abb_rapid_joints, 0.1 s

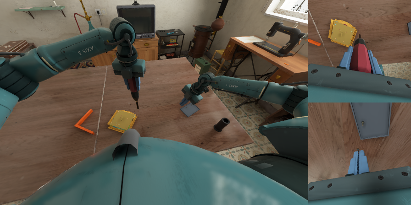R joints 62 60 -82 94 -89 59 96, 467 -269 71, 9 35 -93, -92 -34 -21, 2. L joints 88 14 -80 88 -92 100 54, 459 7 270, 0 0 -100, -34 -94 0, 33. Torso joints 417. Base. Camera 104 -15 579, 62 -12 -77, -20 -98 0
T_ROB_R: MoveAbsJ [61.5,60.5,-82.1,93.9,-89.4,59.0,96.0], vmax, fine, tool0;
T_ROB_R: g_MoveTo 1.8;
T_ROB_L: MoveAbsJ [88.4,14.0,-79.6,87.9,-92.1,100.0,53.7], vmax, fine, tool0;
T_ROB_L: g_MoveTo 33.4;
Set_torso [416.8];
Set_base [0.0,0.0,0.0];

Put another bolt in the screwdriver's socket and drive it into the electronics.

T_ROB_R: MoveAbsJ [58.9,60.5,-80.1,94.8,-85.2,54.9,76.7], vmax, fine, tool0;
T_ROB_R: g_MoveTo 0.1;
T_ROB_L: MoveAbsJ [90.0,10.0,-79.9,84.9,-91.1,100.0,55.0], vmax, fine, tool0;
T_ROB_L: g_MoveTo 0.0;
Set_base [0.0,-0.2,0.0];
